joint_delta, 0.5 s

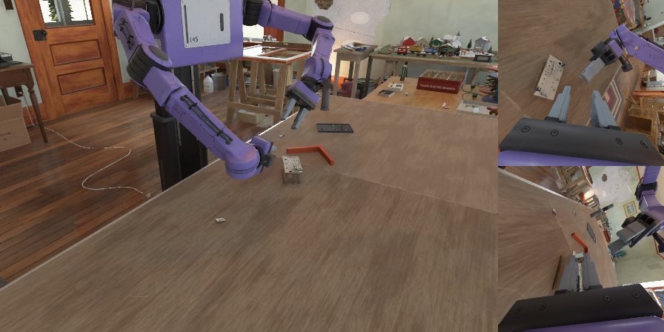R joints 69 22 63 45 28 -96 8, 501 -65 104, -39 88 -27, 14 34 93, 12. L joints 69 51 87 106 95 36 3, 487 39 169, 15 -76 -64, -47 -62 63, 38. Torso joints 817. Base. Camera 1161 -746 524, -66 60 -45, 67 74 0

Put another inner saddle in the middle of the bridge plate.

R455525545547583546600488 L501500500500500501500500 B500500500
